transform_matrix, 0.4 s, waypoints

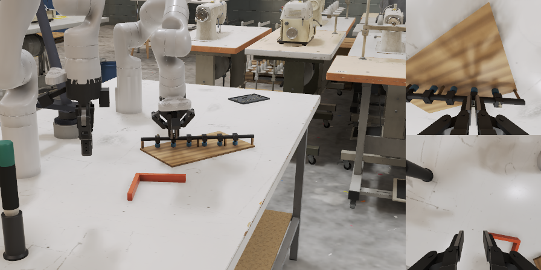R 349 -481 931, 0 -1 -100, -45 89 -1, 34. L 379 -35 829, -13 39 -91, -90 -44 -6, 6. Camera 946 -1486 1326, -30 90 -31, 95 32 1
right matrix: -0.891 -0.454 0.004 0.349 -0.454 0.891 -0.006 -0.481 -0.001 -0.007 -1.000 0.931; gripper: 0.034
left matrix: 0.420 -0.898 -0.134 0.379 -0.808 -0.437 0.394 -0.035 -0.412 -0.057 -0.909 0.829; gripper: 0.006

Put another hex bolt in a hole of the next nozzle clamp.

right matrix: -0.891 -0.454 0.004 0.349 -0.454 0.891 -0.005 -0.481 -0.001 -0.007 -1.000 0.931
left matrix: 0.420 -0.898 -0.133 0.379 -0.809 -0.437 0.394 -0.036 -0.412 -0.058 -0.910 0.826
